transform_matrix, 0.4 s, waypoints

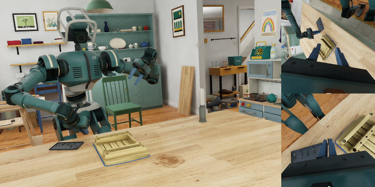R 416 -178 68, -41 58 -70, 78 63 7, 6. L 375 173 290, 0 -70 -71, 0 71 -70, 48. Base. Camera 1581 -668 447, -79 58 -16, 60 80 -8
right matrix: -0.478 0.777 -0.409 0.416 0.518 0.626 0.583 -0.178 0.709 0.067 -0.702 0.068; gripper: 0.006
left matrix: -1.000 0.002 0.004 0.375 -0.001 0.711 -0.703 0.173 -0.004 -0.703 -0.711 0.290; gripper: 0.048
base: 0.000 0.000 0.000

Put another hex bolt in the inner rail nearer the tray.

right matrix: -0.686 0.711 -0.157 0.455 0.642 0.692 0.329 -0.121 0.343 0.125 -0.931 0.088; gripper: 0.000
